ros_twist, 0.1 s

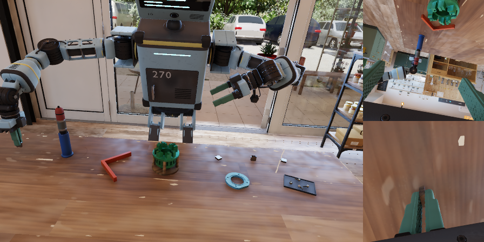R 429 -632 47, 1 1 -100, -99 -10 -1, 7. L 439 182 308, 0 -87 -50, 100 0 0, 110. Base. Camera 1282 64 609, -90 0 -44, -3 100 5

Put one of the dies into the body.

right_twist: {linear: {x: -0.009, y: 0.087, z: 0.141}, angular: {x: 0.23, y: -0.16, z: -0.02}}
right_gripper: {position: 0.000}
left_twist: {linear: {x: 0.000, y: 0.000, z: 0.000}, angular: {x: 0.00, y: 0.00, z: 0.00}}
left_gripper: {position: 0.110}
cmd_vel: {linear: {x: 0.000, y: 0.000}, angular: {z: 0.00}}
